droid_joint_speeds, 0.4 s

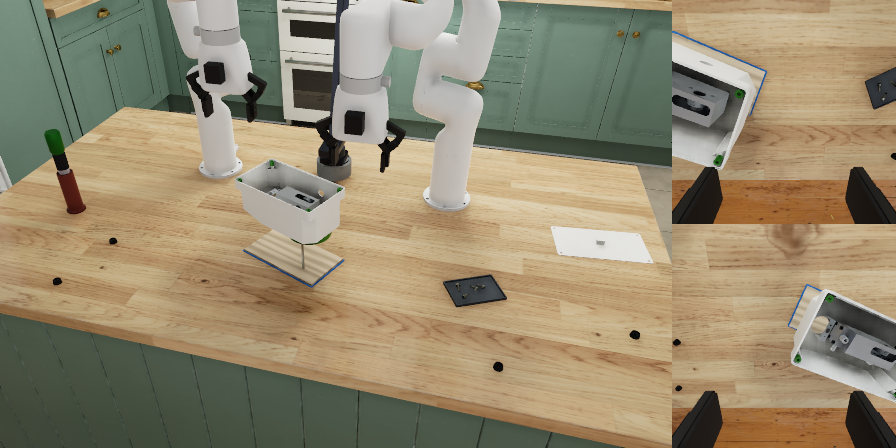R joints 55 -22 -18 120 -7 81 -140, 371 -125 335, 0 0 -100, 0 100 0, 89. L joints 28 -14 -4 121 -1 73 -156, 431 167 292, 0 0 -100, 0 100 0, 89. Camera 1362 370 815, -79 -21 -58, -26 97 0

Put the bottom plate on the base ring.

[-0.05, -0.03, -0.01, 0.07, -0.01, -0.04, 0.10, 0.03, -0.03, -0.07, -0.01, 0.09, -0.01, -0.02, 0.11, 0.00]
